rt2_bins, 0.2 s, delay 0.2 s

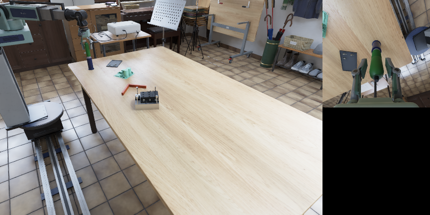R 484 -440 936, 0 1 -100, -87 49 0, 48. Base. Camera 113 -2081 1428, 45 70 -55, 84 -54 1

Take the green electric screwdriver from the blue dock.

0 128 128 127 128 128 128 127 128 128 128
